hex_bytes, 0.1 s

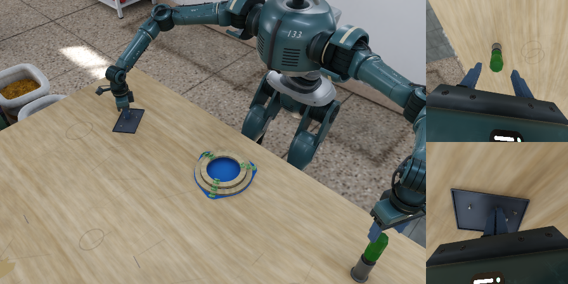R -397 984 1128, 0 100 0, -22 0 98, 2. L 386 757 430, 0 100 0, -94 0 -33, 65. Base. Camera 1759, -2 72 70, 100 3 0

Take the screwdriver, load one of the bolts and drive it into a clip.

800800800800800800FFF8008008608008007D37FD800800800
